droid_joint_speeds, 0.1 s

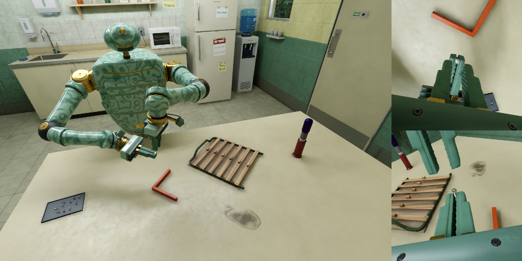R joints 71 31 -80 102 -156 17 35, 562 60 176, 48 85 -22, 86 -50 -5, 2. L joints 99 18 -74 71 136 -123 -24, 572 79 227, -10 -16 -98, 86 -51 -1, 15. Torso joints 258. Base. Camera 1193 99 692, -81 19 -55, 25 97 -3

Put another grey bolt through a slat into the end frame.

[-0.03, -0.03, 0.02, -0.03, -0.05, -0.07, -0.07, 0.95, -0.06, 0.00, 0.00, 0.05, -0.08, 0.06, 0.00, 0.86, 0.002, 0.000, 0.000, 0.00]
